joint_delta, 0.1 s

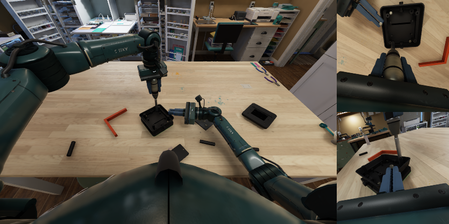R joints 25 17 -27 73 -72 60 -86, 517 -13 827, 18 98 -11, 98 -18 1, 3. L joints 94 15 -93 66 -86 89 -108, 556 65 936, 1 0 -100, -35 94 0, 33. Torso joints 354. Base. Head 0 48. Camera 106 0 1280, 67 0 -74, 0 -100 0

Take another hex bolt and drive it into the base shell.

R501501496496495501503502 L495499498496500497496467 B500500500 E500500
